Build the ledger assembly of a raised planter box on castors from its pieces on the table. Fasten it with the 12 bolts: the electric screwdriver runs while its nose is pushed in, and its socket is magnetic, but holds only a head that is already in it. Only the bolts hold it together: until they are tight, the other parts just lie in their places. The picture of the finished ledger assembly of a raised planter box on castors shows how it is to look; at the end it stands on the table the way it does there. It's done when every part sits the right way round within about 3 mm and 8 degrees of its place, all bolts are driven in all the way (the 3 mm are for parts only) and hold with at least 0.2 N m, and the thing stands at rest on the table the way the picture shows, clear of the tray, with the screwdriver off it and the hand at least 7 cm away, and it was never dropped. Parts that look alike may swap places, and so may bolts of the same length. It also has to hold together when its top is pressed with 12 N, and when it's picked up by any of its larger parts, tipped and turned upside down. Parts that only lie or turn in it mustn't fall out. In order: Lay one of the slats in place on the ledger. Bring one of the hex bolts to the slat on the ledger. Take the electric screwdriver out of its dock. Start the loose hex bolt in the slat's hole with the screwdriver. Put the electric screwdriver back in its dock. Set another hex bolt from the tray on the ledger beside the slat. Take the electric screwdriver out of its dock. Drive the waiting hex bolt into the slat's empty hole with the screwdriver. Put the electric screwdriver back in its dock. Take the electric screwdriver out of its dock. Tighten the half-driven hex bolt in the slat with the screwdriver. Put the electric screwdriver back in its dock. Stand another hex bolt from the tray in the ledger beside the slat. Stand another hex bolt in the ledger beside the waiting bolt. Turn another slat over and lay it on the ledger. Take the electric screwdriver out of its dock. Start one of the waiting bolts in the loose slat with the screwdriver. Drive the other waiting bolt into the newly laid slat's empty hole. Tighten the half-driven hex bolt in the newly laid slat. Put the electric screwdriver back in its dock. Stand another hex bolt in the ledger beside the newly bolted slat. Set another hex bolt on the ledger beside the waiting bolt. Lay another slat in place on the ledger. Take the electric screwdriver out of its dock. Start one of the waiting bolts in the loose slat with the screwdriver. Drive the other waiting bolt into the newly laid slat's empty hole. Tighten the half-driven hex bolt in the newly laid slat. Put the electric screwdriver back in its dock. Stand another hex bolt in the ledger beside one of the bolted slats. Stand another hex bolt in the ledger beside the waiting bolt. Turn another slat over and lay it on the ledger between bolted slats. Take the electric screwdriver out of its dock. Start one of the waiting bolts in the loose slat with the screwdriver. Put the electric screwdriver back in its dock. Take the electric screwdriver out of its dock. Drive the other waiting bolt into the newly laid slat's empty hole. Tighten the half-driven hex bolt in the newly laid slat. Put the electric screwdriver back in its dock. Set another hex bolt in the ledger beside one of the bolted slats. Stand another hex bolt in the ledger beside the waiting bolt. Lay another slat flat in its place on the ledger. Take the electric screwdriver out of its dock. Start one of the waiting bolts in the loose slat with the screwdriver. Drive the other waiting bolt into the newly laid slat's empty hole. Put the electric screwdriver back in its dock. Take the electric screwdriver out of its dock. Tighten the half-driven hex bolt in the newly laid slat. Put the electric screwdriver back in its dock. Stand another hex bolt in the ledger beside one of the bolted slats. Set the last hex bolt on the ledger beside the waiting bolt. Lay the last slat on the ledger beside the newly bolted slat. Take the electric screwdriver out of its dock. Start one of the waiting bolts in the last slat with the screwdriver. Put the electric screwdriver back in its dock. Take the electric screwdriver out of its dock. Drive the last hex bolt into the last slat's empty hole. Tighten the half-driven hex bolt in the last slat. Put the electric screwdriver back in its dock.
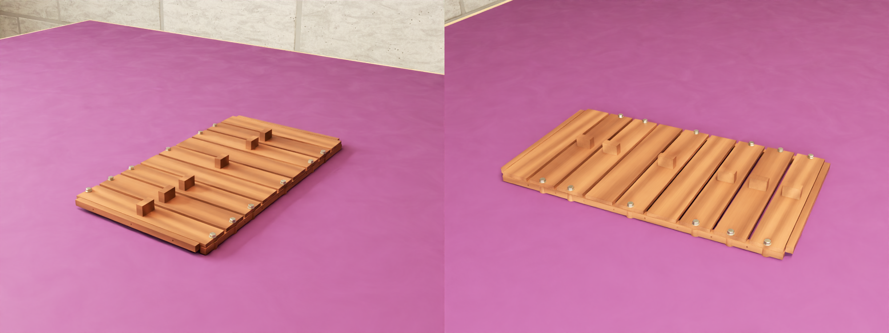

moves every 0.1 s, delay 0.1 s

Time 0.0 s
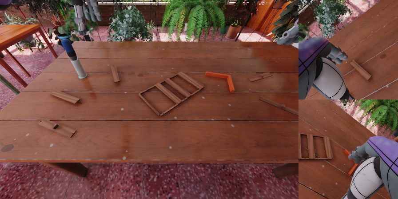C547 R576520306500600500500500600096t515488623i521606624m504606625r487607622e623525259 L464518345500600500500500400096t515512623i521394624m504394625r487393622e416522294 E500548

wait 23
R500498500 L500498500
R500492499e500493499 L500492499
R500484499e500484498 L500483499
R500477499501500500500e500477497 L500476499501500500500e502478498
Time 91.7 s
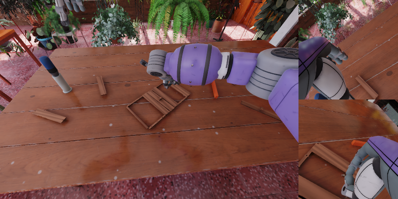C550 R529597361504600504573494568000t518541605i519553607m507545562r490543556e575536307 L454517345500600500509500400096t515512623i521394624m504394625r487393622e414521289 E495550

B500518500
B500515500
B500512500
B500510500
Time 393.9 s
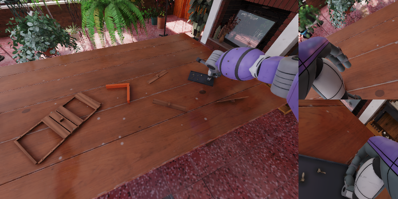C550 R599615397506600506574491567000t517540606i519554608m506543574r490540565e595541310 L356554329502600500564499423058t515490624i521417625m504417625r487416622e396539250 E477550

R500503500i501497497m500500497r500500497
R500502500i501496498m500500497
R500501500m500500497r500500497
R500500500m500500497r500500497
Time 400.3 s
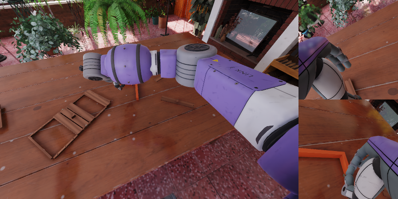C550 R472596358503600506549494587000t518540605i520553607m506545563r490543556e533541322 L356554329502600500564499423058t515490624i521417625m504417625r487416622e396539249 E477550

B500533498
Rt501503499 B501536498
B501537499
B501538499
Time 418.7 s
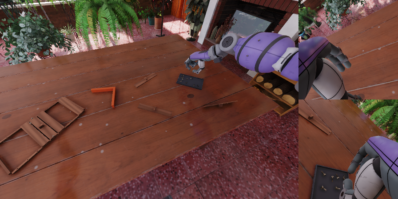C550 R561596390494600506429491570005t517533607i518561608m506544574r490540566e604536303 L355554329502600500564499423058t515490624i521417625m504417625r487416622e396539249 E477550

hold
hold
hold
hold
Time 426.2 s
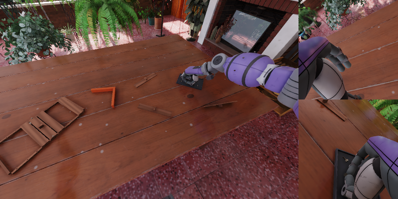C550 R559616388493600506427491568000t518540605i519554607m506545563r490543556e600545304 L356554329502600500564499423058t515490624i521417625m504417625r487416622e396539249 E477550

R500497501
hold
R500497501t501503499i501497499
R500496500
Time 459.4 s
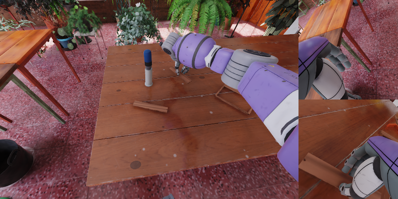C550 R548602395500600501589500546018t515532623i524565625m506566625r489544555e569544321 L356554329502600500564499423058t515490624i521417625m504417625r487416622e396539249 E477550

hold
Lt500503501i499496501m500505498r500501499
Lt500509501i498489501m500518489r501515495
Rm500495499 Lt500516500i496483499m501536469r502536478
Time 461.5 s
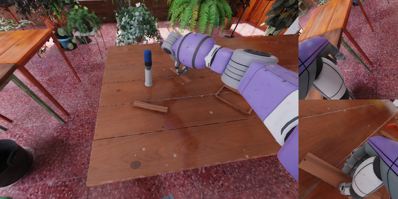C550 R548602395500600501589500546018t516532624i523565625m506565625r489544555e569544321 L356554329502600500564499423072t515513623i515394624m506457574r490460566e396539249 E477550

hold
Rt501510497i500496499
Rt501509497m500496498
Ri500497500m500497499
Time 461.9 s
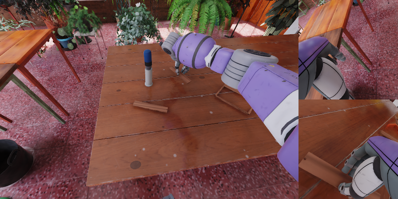C550 R548602395500600501589500546018t516532624i523565625m506565625r489544555e569544321 L356554329502600500564499423072t515513623i515394624m506457574r490460566e396539249 E477550

Rt501508498
Rt501510497i499496499
Rt501509498i499496499
Rt501508498i499497499
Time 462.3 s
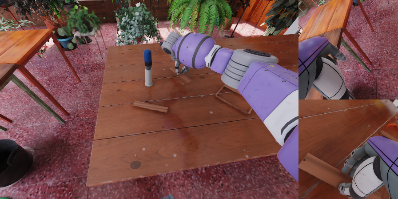C550 R548602395500600501589500546018t516532624i524565626m507565625r489544555e569544321 L356554329502600500564499423072t515513623i515394624m506457574r490460566e396539249 E477550

Rr500499501
Rt501507498i500498499
Rt501506498m500497499
R500496500m500498499r500500501
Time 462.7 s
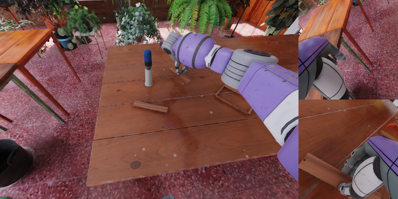C550 R548602395500600501589500546018t516532624i523565625m507565625r489543556e569544321 L356554329502600500564499423072t515513623i515394624m506457574r490460566e396539249 E477550

R500487500t501508498m500497499e503491501
R500482501t501511497i499496499m499496499
R500482501t502513496i499495499m499495498
R500488500r500500499
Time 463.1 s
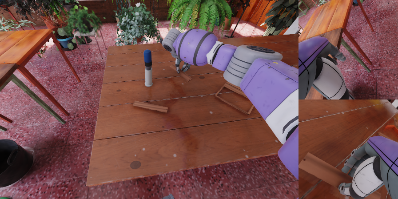C550 R548597395500600501589499546018t516532624i524565625m507566625r489543557e569541322 L356554329502600500564499423072t515513623i515394624m506457574r490460566e396539249 E477550

R500493500
Rt502511497m500495499
hold
hold
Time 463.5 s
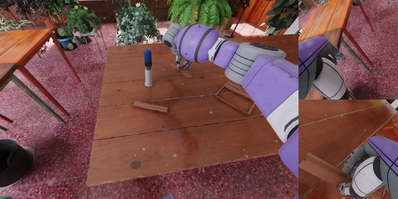C550 R548594395500600501589500546018t516532624i523565625m506565625r489543556e570540322 L356554329502600500564499423072t515513623i515394624m506457574r490460566e396539249 E477550

Rt501510497i500496499m500496499
Rt501509497i500497499m500497499 B500499500
Rt501508498 B499496499
Rt500507498i499498500m500498499 B499492497
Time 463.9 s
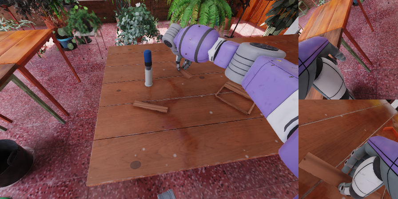C550 R548594395500600501589500546018t516532624i524565625m506565625r489543556e570540322 L356554329502600500564499423072t515513623i515394624m506457574r490460566e396539249 E477550

B499489496
Rt501508497m500497499r500500501 B498486495
Rt501508498i500497499 B497483494
B497481493
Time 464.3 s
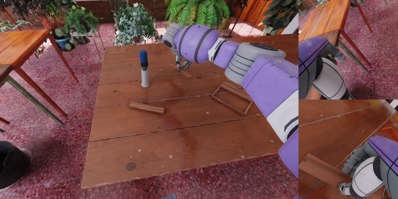C550 R548594395500600501589499546019t516532624i523565626m506566625r489543556e570540322 L356555329502600500564499423072t515513623i515394624m506457574r490460566e396539249 E477550

Rt501510498i500496499m500496499 B497478492
Rt501510497r500500499 B497475491
Rt501509497 B496472490
Rt501507498 B496471490
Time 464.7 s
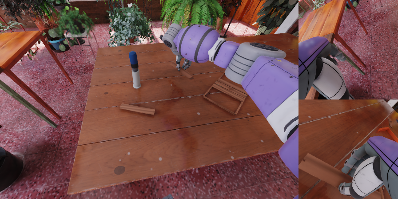C550 R549594395500600501589499546018t516532624i524565625m507566625r489543557e572540322 L356555329502600500564499423072t515513623i515394624m506457574r490460566e398539250 E477550

Rt501505498i499497499m499497499r500500501 B495469489
B495467488
Rt501505499i500498500r501499502 B495464487
Rt501509498i500497500 B495464487
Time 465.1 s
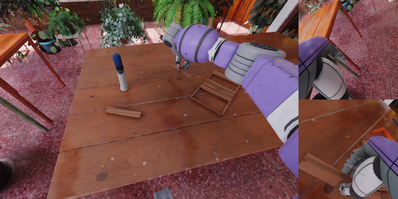C550 R549594395500600501589499546019t516531624i523565625m506565625r489543557e570540322 L356555329502600500564499423072t515513623i515394624m506457574r490460566e397539249 E477550

Rt501513496i500495499m500495499 B495463487
Rt501511497r500501499 B494461487
Rt501509498i499496499m500496499 B494460486
Rt501507498i499497499 B494460486
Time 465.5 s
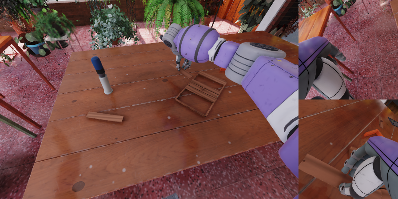C550 R548594395500600501589499546018t515532624i524565626m506566626r490542558e570540322 L356555329502600500564499423072t515513623i515394624m506457574r490460566e397539249 E477550

Rt501505498i500498499m500497499 B494460486
Rt501504499m500498499r500499501 B494460486
Rt501503499r500499503 B494460485
Rt501507498m500497499r500499503 B494461486
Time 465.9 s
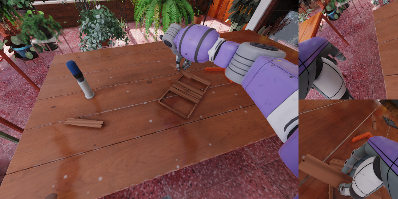C550 R548594395500600501589500546019t515531624i524564625m506565626r490543557e570540322 L356555329502600500564499423072t515513623i515394624m506457574r490460566e396539249 E477550

Rt501510497i499497499r500500501 B495463487
Rt501511497m500496499r500501498 B495463487
Rt501511497 B495464487
Rt501512497r500501497 B495465488
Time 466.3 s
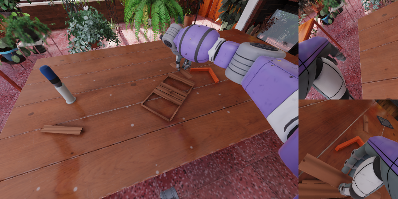C550 R548594395500600501589500546018t515531624i523564625m506565625r490542559e570540322 L356554329502600500564499423072t515513623i515394624m506457574r490460566e396539249 E477550

Rt502511497i500496499 B495468489
Rt502510497 B495471490
Rt501509498i500497500 B496473490
Rt501508498m500496499 B497475491
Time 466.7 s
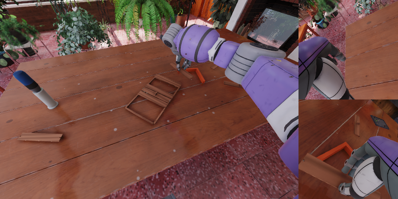C550 R548594395500600501589500546018t516532624i524564625m507565626r490543556e570540322 L356554329502600500564499423072t515513623i515394624m506457574r490460566e396539249 E477550

Rt501507498 B497477492
Rt501505498i499498499m500497499r500499501 B497480493
Rt500504499m500498499r500499502 B497483494
Rt500503499r500499503 B498486495
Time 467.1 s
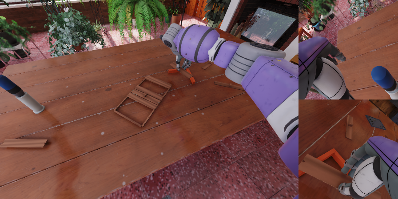C550 R548594395500600501589500546018t516531624i524564626m507565626r490543556e570540322 L355554329502600500564499423072t515513623i515394624m506457574r490460566e396539249 E477550

Rt500506499r500499503 B499489496
Rt501509498i500498500m499497500 B499492497
Rt501510497m499497499r500500499 B499495498
Rt501508498r500501498
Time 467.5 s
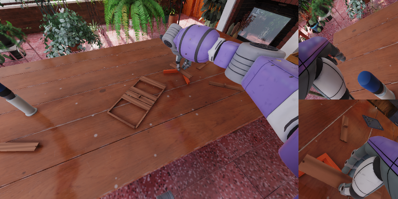C550 R548594395500600501589500546018t515531624i523564625m507565626r490541560e570540322 L356554329502600500564499423072t515513623i515394624m506457574r490460566e396539249 E477550

Rt501506498
Rt501504499m500497499
Ri500498499r500499502
Rt500504499
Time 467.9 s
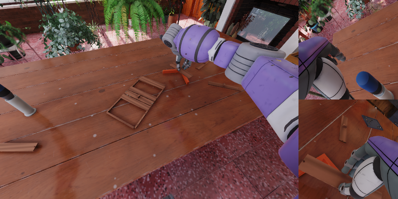C550 R548594395500600501589500546019t516531624i524565626m506565625r490542558e570540322 L356555329502600500564499423072t515513623i515394624m506457574r490460566e396539249 E477550

Rt500504499i500499500m500498500r500499503
Rt500505499
Rt501507498i500498500
Rt501505499r500500499
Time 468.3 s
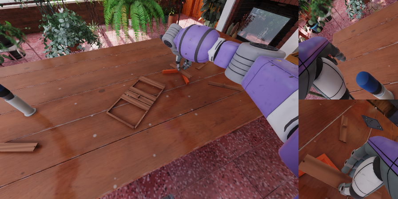C550 R548594395500600501589500546019t516531624i524565625m506565626r490541560e570540322 L356554329502600500564499423072t515513623i515394624m506457574r490460566e396539249 E477550

Rt500504499r500500499
Rt500503499r499500500
Rt500502499i500499499r500500501
Rr500500502
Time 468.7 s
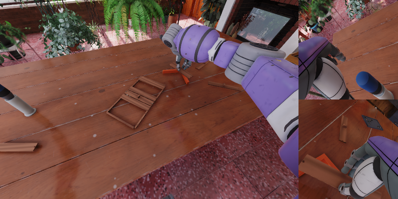C550 R548594395500600501589500546019t516531624i524565626m506565626r490541560e570540322 L356554329502600500564499423072t515513623i515394624m506457574r490460566e396539249 E477550

Rt500502500
Rt501506499i499499500m500497499
Rt501510497i499496499m500496498r500500499
Rr500500497
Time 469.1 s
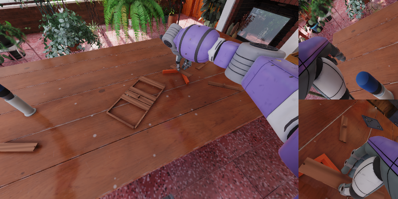C550 R548594395500600501589500546019t515531624i524564625m506565626r490541562e570540322 L356554329502600500564499423072t515513623i515394624m506457574r490460566e396539249 E477550

Rt500506499i500498500m500496499
Rt499504499r500501498
Rt499506499m500495498r500501499
Rt499504499
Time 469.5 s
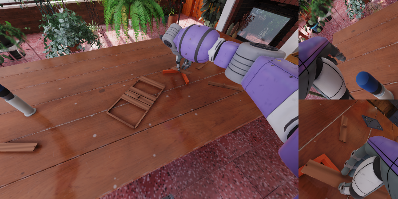C550 R548594395500600501589500546016t516532624i523561625m506566626r490541559e570540322 L356554329502600500564499423072t515513623i515394624m506457574r490460566e396539249 E477550

Rt500503499i500501500m500497498
Rt500503499m500498499r500499501
Rt500502499i500502500m500499500r500499502
Rr500499503
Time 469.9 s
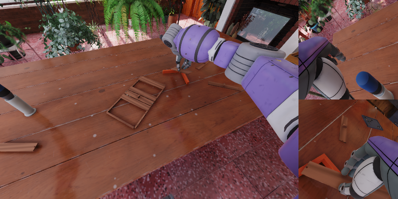C550 R548594395500600501589500546017t516532624i523561625m507565625r490542559e570540322 L356554329502600500564499423072t515513623i515394624m506457574r490460566e396539249 E477550

hold
Rt500504499i500499500m499497499
Rt501507499i500498500m499495499r500500499
Rt501508498r500501497
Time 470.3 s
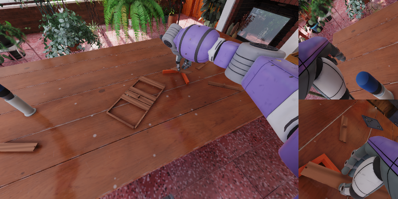C550 R548594395500600501589500546018t516532624i523563625m507566626r490541562e570540322 L356554329502600500564499423072t515513623i515394624m506457574r490460566e396539249 E477550

hold
Rt500505499r500501498
Rt499503499m500496498
Rt499502499i500501500r500500501
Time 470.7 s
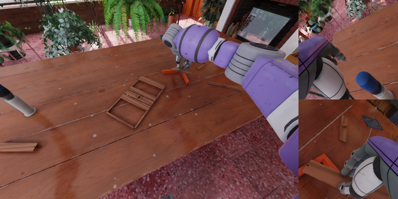C550 R548594395500600501589500546016t516533624i523561625m506566626r490542559e570540322 L356554329502600500564499423072t515513623i515394624m506457574r490460566e396539249 E477550

R500496500t499502499m500497499r500499502 L501498500t500498501i500502501
R500486500t499502500m500499500r500499503 L503492500500500499500
R496480497499501503500t500503499r500499503 L508489501501501496500t500496501i500510502
R486484491497503509500t500504499m500498499 L516495501502502491500t500494501i500504501
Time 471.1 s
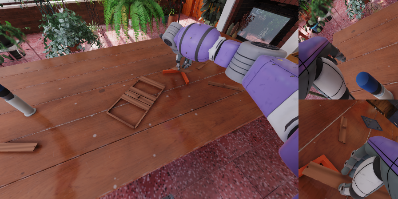C550 R548593395500600501589500546017t516531624i523562625m506565625r490541560e570539322 L356554329502600500564499423071t515512623i515395624m506457574r490460566e396539250 E477550

R478490487495504514500t500503499 L523502501503503488500t500490501i500506501
R475493484494505516500 L525505501504503487500t500488501i500508500
R475493482494505517500t500504499 L525506501504503487500i500512500
R475494482494505517500t501505499i500499500r500500499 L525506502503503487500i500510500
